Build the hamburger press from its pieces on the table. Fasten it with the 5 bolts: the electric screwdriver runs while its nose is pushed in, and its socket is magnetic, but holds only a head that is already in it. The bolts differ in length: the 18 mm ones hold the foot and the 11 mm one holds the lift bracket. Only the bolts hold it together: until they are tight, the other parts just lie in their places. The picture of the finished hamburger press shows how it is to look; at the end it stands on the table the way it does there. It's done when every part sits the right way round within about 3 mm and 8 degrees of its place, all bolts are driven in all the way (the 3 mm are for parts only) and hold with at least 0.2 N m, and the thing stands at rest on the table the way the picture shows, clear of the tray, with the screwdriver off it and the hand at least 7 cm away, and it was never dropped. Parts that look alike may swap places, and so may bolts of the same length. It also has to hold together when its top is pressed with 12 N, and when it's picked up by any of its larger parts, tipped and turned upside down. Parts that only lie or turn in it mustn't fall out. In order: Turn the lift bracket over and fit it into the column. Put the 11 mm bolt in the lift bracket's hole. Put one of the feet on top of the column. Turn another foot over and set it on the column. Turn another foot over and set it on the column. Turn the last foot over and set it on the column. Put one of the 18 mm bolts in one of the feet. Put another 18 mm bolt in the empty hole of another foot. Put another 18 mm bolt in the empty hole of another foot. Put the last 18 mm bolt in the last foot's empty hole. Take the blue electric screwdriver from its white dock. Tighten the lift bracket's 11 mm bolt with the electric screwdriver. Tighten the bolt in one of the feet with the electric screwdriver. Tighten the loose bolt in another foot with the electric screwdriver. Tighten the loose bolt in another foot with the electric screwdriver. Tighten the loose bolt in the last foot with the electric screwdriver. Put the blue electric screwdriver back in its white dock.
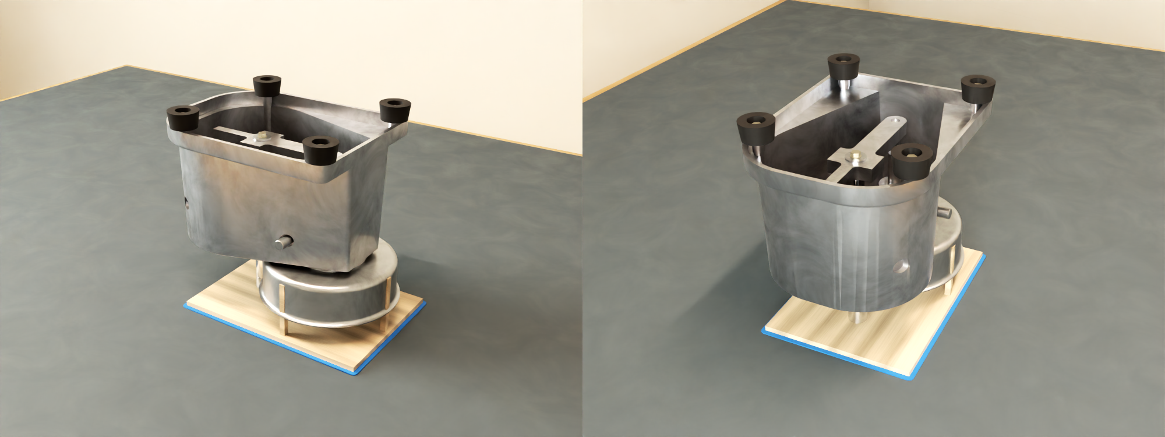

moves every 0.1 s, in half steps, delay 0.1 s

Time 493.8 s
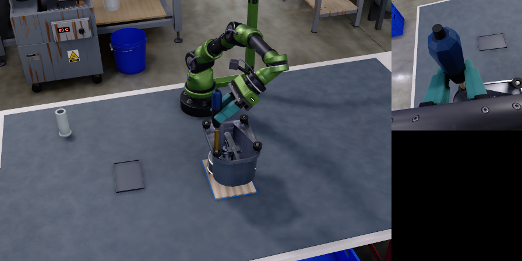C538 R510717541425563481475500597027e532695625

R500506500
R500506500
R504506499
R506508499
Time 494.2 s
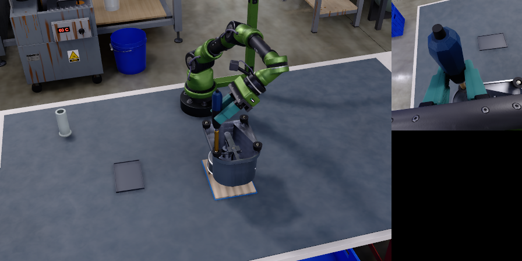C538 R510718541425563480475500597027e532695626

R506512499
R504514501
hold
R500504500
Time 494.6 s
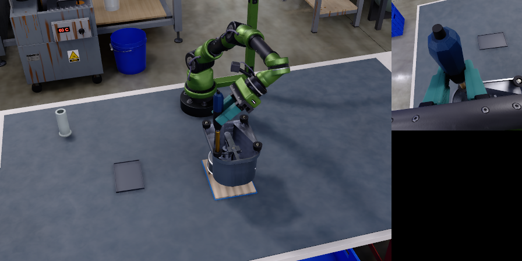C538 R511719541425563481475500597027e533695626

R500500500
R500500500
hold
hold
R500502498
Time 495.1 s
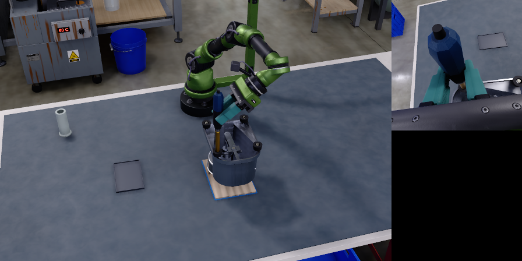C538 R511718541425563481475500597027e533695626

hold
R500502500
hold
hold
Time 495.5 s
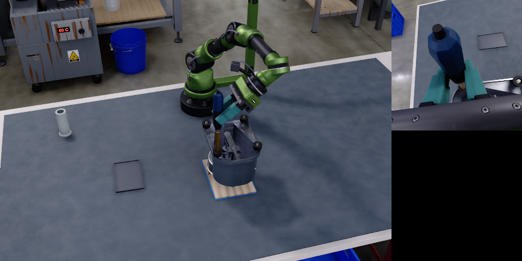C538 R511718541425563481475500597027e533696625

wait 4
R500506500
R500510500
R500510500
R500510498
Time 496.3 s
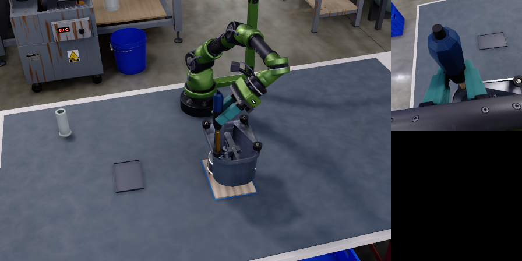C538 R511719541425563481475500597027e533695626

hold
R500510500
hold
hold
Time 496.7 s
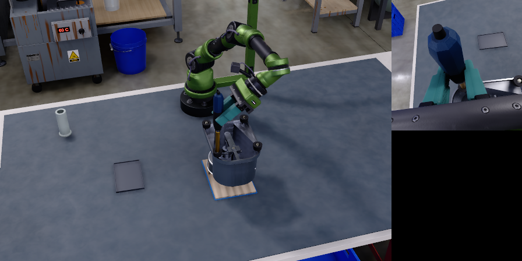C538 R511719541425563480475500597027e533695626

R500510500
hold
R500510500
hold
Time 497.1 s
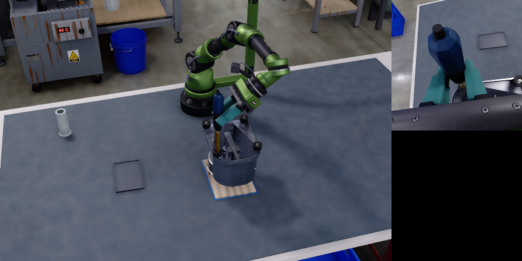C538 R511720541425563480475500597027e533695626

R500510498
hold
R500510500
R500510500
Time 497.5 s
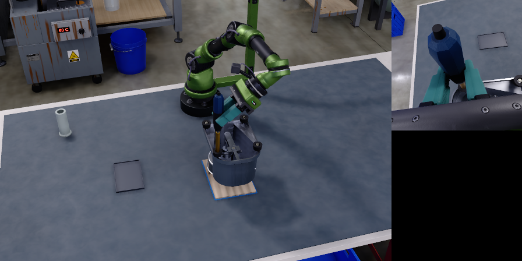C538 R511720541425563480475500597027e533695626

R500512500
hold
hold
hold
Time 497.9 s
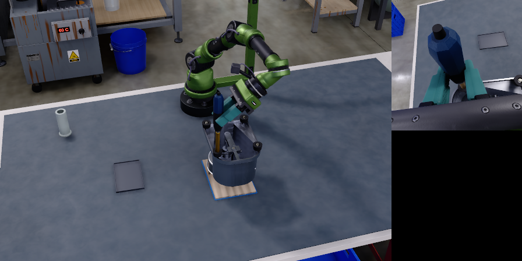C538 R511720541425563480475500597027e533695626

hold
hold
R500510498
hold
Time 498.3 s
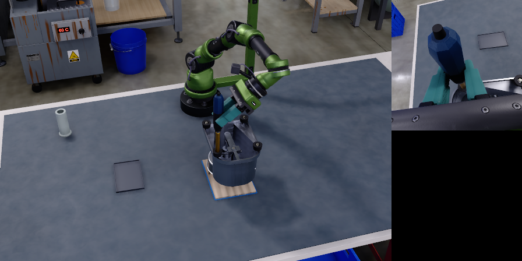C538 R511721541425563480475500597027e533695626

R500510500
R500512500
hold
hold
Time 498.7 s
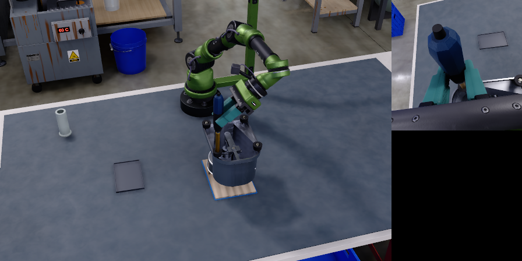C538 R511721541425563480475500597027e533695626

hold
hold
hold
R500512500
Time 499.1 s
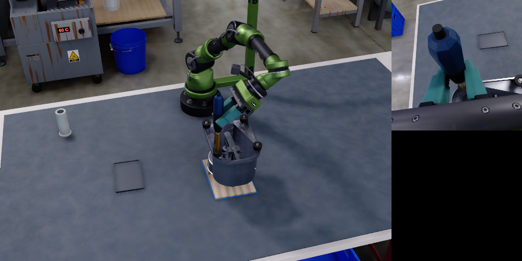C538 R511721541425563480475500597027e533695626

hold
hold
hold
hold
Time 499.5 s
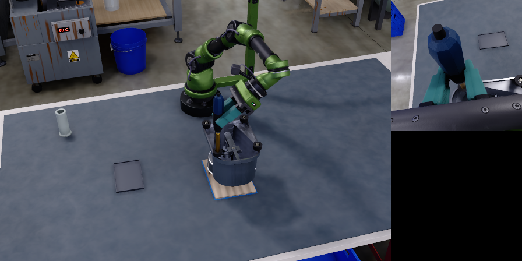C538 R511721541425563480475500597027e533695627

hold
hold
hold
hold
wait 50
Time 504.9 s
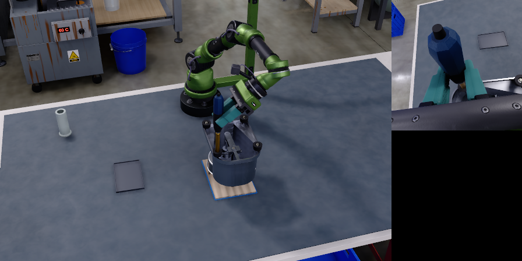C538 R511721541425563480475500597027e533695627

hold
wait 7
R500504500
R498490500
R502472500500498498500
